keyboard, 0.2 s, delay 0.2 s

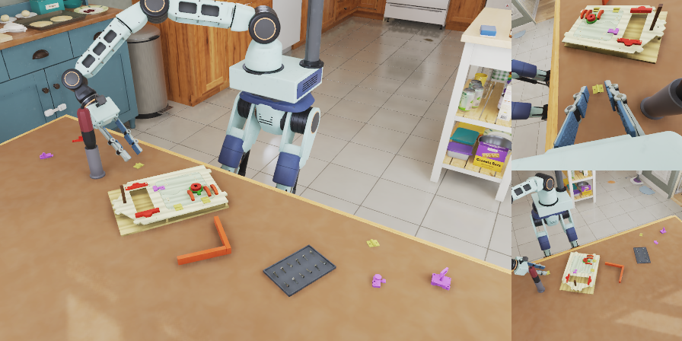R -403 724 1238, 61 70 -37, -52 0 -85, 39. Base. Camera 773, 0 54 84, 100 0 0

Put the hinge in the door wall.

> d1 i3 e2
